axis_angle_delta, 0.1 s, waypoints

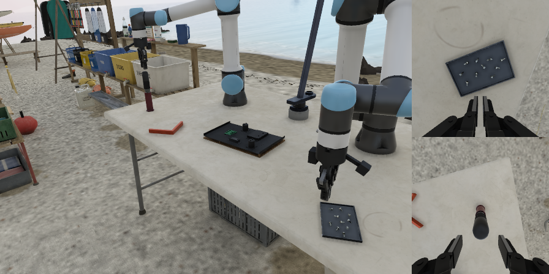R 499 -693 274, 0 0 -100, -26 -97 0, 61. L 592 529 86, 0 0 -100, 97 26 0, 8. Camera 1263 898 590, -54 -73 -41, -79 61 -6

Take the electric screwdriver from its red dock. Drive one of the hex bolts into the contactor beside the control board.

right position: 0.0 0.0 -1.0
left position: -0.7 -0.1 -1.0; gripper: 0.9
